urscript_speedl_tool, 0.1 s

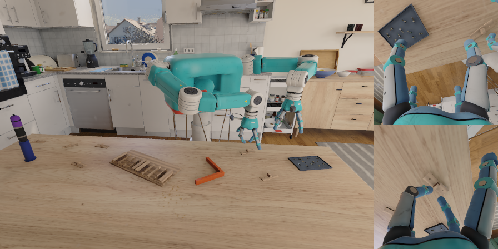R 288 469 871, -1 100 0, 96 1 29, 17, tips 0 -17 123, 94 0 111, 0 14 122, -95 0 110. L 465 385 863, 0 100 0, -93 0 -36, 126, tips 0 73 123, 73 0 123, 0 -73 123, -73 0 123. Base. Camera 535, -1 40 92, 100 2 0

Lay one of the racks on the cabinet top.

speedl(in_tool([-0.003, 0.012, 0.016, 0.00, 0.00, 0.00]), a=5) # right
rq_move(211) # right
set_thumb([0.000, 0.000, 0.000]) # right
set_index([0.000, 0.000, 0.000]) # right
set_middle([0.000, 0.000, 0.000]) # right
set_ring([0.000, 0.000, 0.000]) # right
speedl(in_tool([0.000, 0.000, 0.000, 0.00, 0.00, 0.00]), a=5) # left
rq_move(0) # left
set_thumb([0.000, 0.000, 0.000]) # left
set_index([0.000, 0.000, 0.000]) # left
set_middle([0.000, 0.000, 0.000]) # left
set_ring([0.000, 0.000, 0.000]) # left
set_base([0.000, 0.000, 0.00])
